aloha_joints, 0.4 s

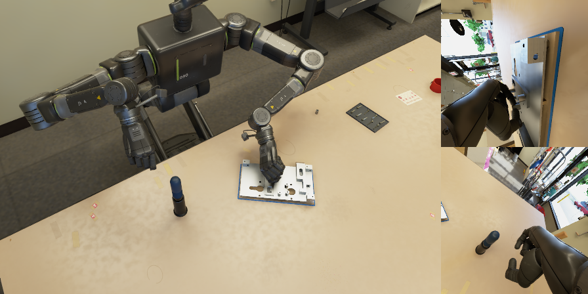R joints 112 78 -74 125 78 -91 54, 437 -339 239, 0 0 -100, 99 -17 0, 12, tips 18 28 106, 18 66 107, 6 44 74, -10 40 66, -22 39 59. L joints 89 31 -100 108 13 -63 24, 595 66 36, 68 39 -62, -50 87 0, 1, tips 18 -34 107, 19 -56 108, 7 -44 69, -10 -41 61, -21 -40 55. Torso joints 182. Base. Camera 1074 -503 1057, -54 35 -77, 54 84 0
[1.545, 0.533, -1.744, 1.881, 0.227, -1.105, 0.420, 0.01, 0.018, -0.034, 0.107, 0.019, -0.056, 0.108, 0.007, -0.044, 0.069, -0.010, -0.041, 0.061, -0.021, -0.040, 0.055, 1.961, 1.364, -1.287, 2.185, 1.363, -1.594, 0.950, 0.12, 0.018, 0.028, 0.106, 0.018, 0.066, 0.107, 0.006, 0.044, 0.074, -0.010, 0.040, 0.066, -0.022, 0.039, 0.059, 0.182, 0.000, 0.000, 0.000]

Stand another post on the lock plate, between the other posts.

[1.534, 0.532, -1.745, 1.875, 0.215, -1.099, 0.424, 0.01, 0.018, -0.036, 0.106, 0.019, -0.054, 0.107, 0.007, -0.044, 0.069, -0.010, -0.041, 0.061, -0.021, -0.040, 0.055, 1.961, 1.364, -1.288, 2.185, 1.363, -1.593, 0.949, 0.12, 0.018, 0.028, 0.107, 0.017, 0.066, 0.107, 0.006, 0.044, 0.074, -0.010, 0.040, 0.066, -0.021, 0.039, 0.059, 0.182, 0.000, 0.000, 0.000]
